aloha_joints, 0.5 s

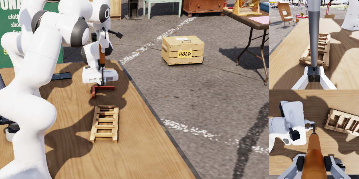R joints 41 32 20 76 -11 74 63, 456 231 326, 0 0 -100, -2 -100 0, 34. L joints -43 28 31 142 69 73 18, 456 242 123, 0 -99 -14, -100 0 0, 2. Camera 111 -1511 940, 26 86 -43, 96 -28 2
[-0.755, 0.493, 0.545, 2.475, 1.207, 1.275, 0.311, 0.02, 0.721, 0.559, 0.356, 1.324, -0.198, 1.292, 1.105, 0.43]

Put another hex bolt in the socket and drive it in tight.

[-0.756, 0.492, 0.545, 2.475, 1.206, 1.277, 0.312, 0.00, 0.714, 0.558, 0.365, 1.332, -0.208, 1.283, 1.042, 0.00]
